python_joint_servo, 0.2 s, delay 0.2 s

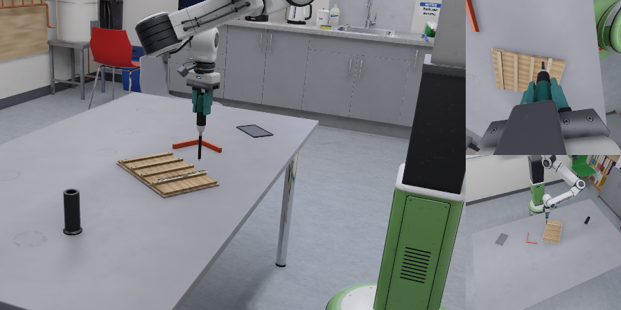R joints -42 69 109 120 -62 -86 20, 618 -121 227, 0 0 -100, -98 22 0, 30. Torso joints 599. Base. Camera -21 1425 682, 30 -89 -34, -94 -34 7
arm.servo_j([-0.739, 1.209, 1.905, 2.101, -1.085, -1.493, 0.349])
arm.gripper.move(0.030)
torso.move(0.599)
base.move(0.000, 0.000, 0.000)

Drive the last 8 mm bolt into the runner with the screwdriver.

arm.servo_j([-0.843, 1.220, 1.995, 2.140, -1.039, -1.438, 0.362])
arm.gripper.move(0.000)
